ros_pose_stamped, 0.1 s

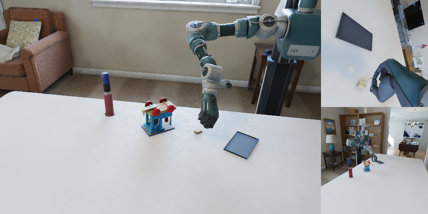R 501 -440 51, 5 -41 -91, 88 44 -15, 0, tips 18 40 106, 19 53 108, 7 44 70, -9 41 62, -21 40 56. Base. Camera 1397 -486 662, -85 -13 -51, -15 99 1
pose: {position: {x: 0.5005, y: -0.4404, z: 0.0509}, orientation: {x: 0.502, y: 0.839, z: -0.165, w: 0.129}}
gripper: {position: 0.0000}
thumb: {thumb_x: 0.0176, thumb_y: 0.0397, thumb_z: 0.1062}
index: {index_x: 0.0192, index_y: 0.0526, index_z: 0.1080}
middle: {middle_x: 0.0067, middle_y: 0.0438, middle_z: 0.0697}
ring: {ring_x: -0.0095, ring_y: 0.0408, ring_z: 0.0616}
little: {little_x: -0.0215, little_y: 0.0395, little_z: 0.0559}
base: {forward: 0.0000, left: 0.0000, turn_left: 0.000}

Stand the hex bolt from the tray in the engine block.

pose: {position: {x: 0.4980, y: -0.4688, z: 0.0466}, orientation: {x: 0.477, y: 0.845, z: -0.184, w: 0.159}}
thumb: {thumb_x: 0.0181, thumb_y: 0.0422, thumb_z: 0.1056}
index: {index_x: 0.0198, index_y: 0.0503, index_z: 0.1074}
middle: {middle_x: 0.0067, middle_y: 0.0438, middle_z: 0.0696}
ring: {ring_x: -0.0096, ring_y: 0.0411, ring_z: 0.0622}
little: {little_x: -0.0212, little_y: 0.0395, little_z: 0.0564}
